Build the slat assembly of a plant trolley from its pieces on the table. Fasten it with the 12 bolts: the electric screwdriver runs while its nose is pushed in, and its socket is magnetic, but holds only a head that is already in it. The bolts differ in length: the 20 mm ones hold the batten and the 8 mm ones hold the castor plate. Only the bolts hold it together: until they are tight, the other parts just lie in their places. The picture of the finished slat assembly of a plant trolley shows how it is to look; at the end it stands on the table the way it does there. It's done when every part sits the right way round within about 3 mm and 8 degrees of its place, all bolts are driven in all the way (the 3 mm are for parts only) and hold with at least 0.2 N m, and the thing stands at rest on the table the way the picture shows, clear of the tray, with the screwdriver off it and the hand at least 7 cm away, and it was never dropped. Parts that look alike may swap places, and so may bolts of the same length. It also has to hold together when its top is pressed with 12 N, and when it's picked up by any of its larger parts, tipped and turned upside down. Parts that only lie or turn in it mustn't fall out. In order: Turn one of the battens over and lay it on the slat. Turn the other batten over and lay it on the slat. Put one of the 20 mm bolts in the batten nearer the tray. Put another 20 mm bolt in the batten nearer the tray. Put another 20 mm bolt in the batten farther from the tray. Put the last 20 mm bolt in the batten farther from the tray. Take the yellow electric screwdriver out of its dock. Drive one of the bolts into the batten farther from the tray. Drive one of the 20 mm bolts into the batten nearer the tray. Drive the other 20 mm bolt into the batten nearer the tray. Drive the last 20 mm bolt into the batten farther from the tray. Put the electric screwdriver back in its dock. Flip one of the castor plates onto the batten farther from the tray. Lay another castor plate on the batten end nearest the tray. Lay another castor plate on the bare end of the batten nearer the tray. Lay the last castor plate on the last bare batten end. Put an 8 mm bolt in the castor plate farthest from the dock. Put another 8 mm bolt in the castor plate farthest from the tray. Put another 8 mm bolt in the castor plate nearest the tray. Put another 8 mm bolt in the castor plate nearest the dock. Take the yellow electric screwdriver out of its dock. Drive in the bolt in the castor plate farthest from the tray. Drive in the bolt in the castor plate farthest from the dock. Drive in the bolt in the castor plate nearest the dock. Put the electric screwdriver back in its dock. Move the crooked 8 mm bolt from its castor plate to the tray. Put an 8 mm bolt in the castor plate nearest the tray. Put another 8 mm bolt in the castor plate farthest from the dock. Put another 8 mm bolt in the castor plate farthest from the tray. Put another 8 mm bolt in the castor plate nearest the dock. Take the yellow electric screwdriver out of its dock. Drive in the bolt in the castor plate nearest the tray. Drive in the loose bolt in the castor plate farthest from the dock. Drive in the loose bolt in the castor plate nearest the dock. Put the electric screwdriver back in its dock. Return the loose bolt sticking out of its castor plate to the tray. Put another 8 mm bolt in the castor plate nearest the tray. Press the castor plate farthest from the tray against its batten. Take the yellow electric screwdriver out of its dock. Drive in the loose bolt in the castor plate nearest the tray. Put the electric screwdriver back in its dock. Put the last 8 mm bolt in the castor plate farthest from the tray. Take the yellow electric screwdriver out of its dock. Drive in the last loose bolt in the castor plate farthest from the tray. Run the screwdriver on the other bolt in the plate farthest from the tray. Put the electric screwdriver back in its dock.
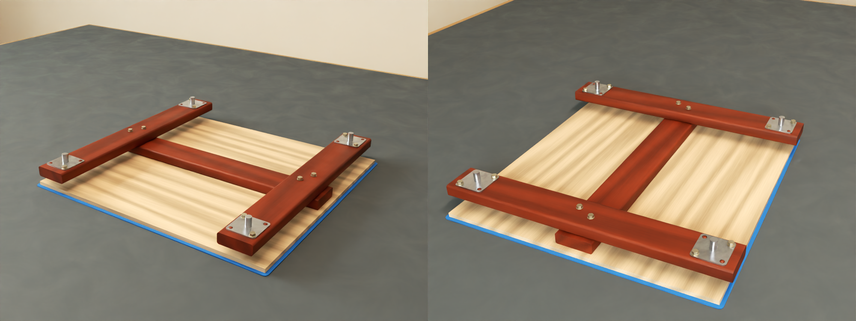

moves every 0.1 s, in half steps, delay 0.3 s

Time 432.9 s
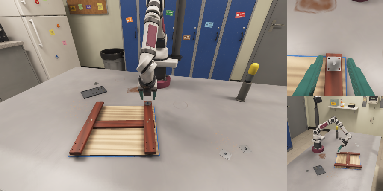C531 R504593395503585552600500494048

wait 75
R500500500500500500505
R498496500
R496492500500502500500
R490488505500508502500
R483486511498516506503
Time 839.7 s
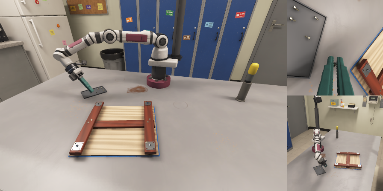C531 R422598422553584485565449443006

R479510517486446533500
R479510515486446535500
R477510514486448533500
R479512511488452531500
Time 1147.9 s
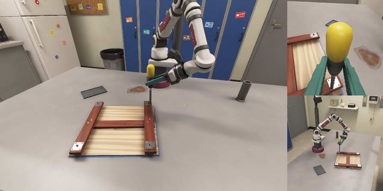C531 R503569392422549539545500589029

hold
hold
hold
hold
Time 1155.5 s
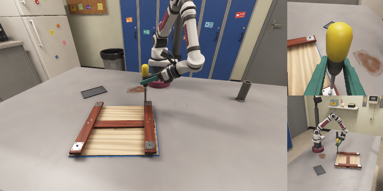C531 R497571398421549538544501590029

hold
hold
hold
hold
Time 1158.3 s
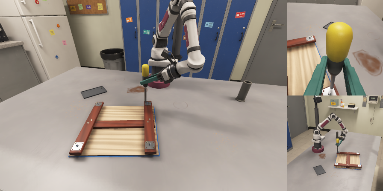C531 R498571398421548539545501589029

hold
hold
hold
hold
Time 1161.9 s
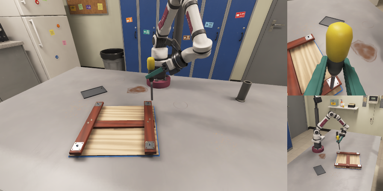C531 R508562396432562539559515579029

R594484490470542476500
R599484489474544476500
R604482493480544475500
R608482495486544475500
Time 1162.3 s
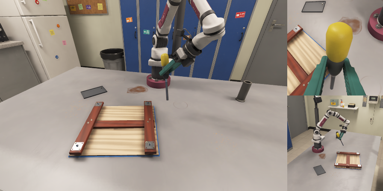C531 R526559393452580538581522555029

R614482498490544473500
R618480502496542474500
R621480506500542474500
R619480510506540476500
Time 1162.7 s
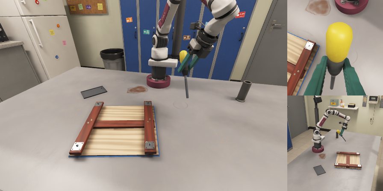C531 R546555391475590537595515527029

R619480514512538477500
R620482520517536479500
R618482526519536479500
R616480530523534480500
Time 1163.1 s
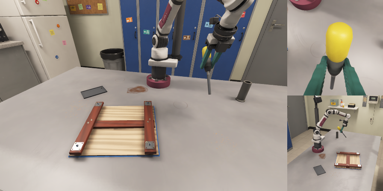C531 R571551392502592539600499498029

R614478532527530482500
R613478534531528484500
R611476535533528486500
R607478539535524490500
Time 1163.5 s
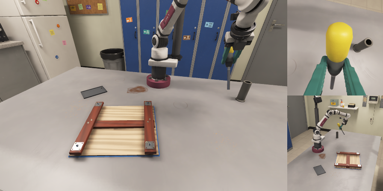C531 R599547398528583549594487469029

R601482543537522491500
R587492540536518494500
R573504537532514494500
R554520528524510496500
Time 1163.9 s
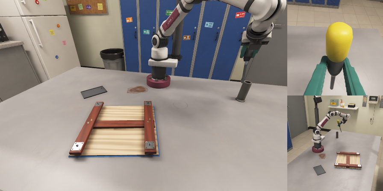C531 R622543406543566561586490450029

R537536519518508499500
R523554508510504499500
R512568503504502498500
R504576502
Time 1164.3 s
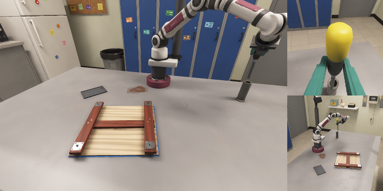C531 R636545413550552569581499441029

R500576504
R500572502
R500564500500500502500
R500550498
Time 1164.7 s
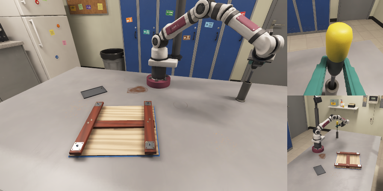C531 R639560414552549570580500440029

R502540498
R502530498
R500520498
R500510498
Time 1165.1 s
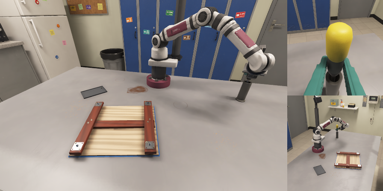C531 R639572414551549570580501441029

R500506500
R500504500
hold
hold
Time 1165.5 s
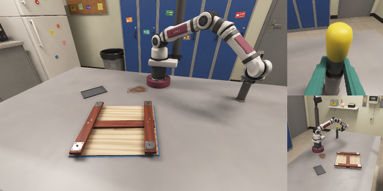C531 R639576414552549570580501440029

hold
hold
R500502500500500500521
hold
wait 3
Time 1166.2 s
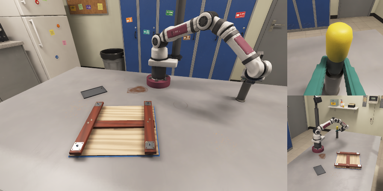C531 R639577414552549570580501440029

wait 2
R498498496
R491496489
R482494475
R473492464
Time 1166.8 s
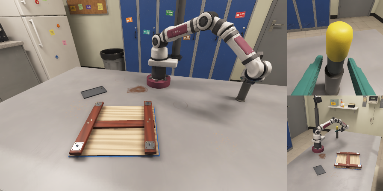C531 R639577414551549570580501440050

R467490460
R467490460
R476494468
R485496479
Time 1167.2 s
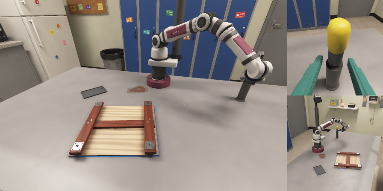C531 R635576409552549570580501440050

R491498491
R496498494
hold
hold
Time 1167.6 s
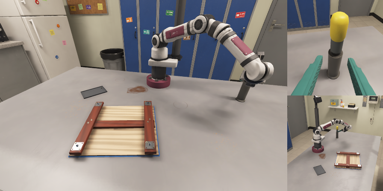C531 R630574403552549570580501440050

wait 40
R498500496500502500491
R493500492500506500500
R483500487500512500482
R470500478500518502500
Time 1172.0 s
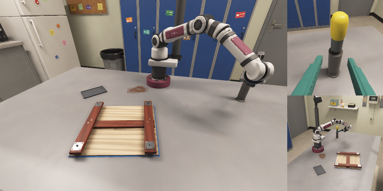C531 R629574402552549570580501440050

R454498467500526504492
R437500458500534506500
R425502453503542508491
R418502447503548508500
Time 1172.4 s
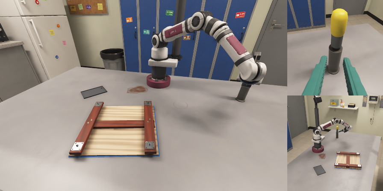C531 R624574398559549564573502432026

R410504442501550510500
R404506438501552510500
R402510439503552510500
R400514441503554510500
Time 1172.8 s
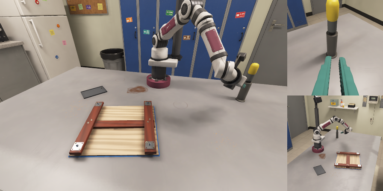C531 R610574389573551546551505414015

R402514441503554510500
R404514442501552510500
R404512442501552510500
R402512443501554510500
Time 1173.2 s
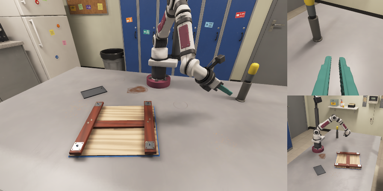C531 R587576375582556512509509401015

R400514441503554510500
R395516437503554510500
R393518435501554510500
R389518433501556512500
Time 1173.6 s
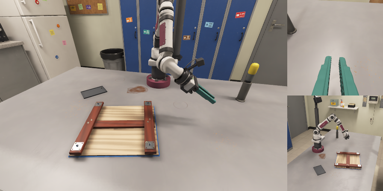C531 R566579363577561481470509405015

R389518435501556512500
R393520437501556510500
R394522441501556510500
R392520445501554510500
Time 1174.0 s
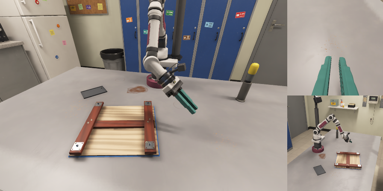C531 R543582350560566455435508424015

R398522451501550510500
R409524458501544508500
R428526471500534506500
R450524479500524506500
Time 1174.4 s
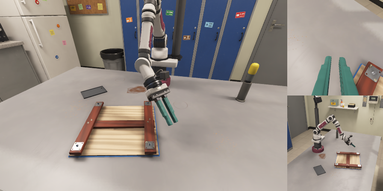C531 R523587340539569439413505451015

R471520486500516504500
R485512491500508502500
R496508494
R498504498
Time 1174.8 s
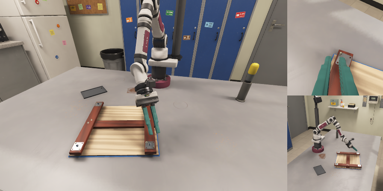C531 R507593333519571432403501475015

hold
R500500500
hold
hold
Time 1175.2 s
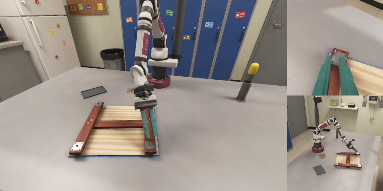C531 R505594333517571432403501477015

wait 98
R500496498500500498500
R502492496500500496500
R504484494499500490500
R505474490501500486500
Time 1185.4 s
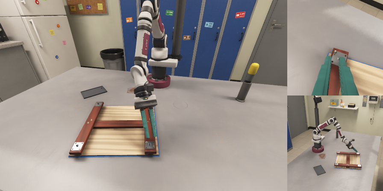C531 R505594333517571432403501477015

R507468487503498482500
R511466487507496479500
R511468489513496481500
R511472489517496483500
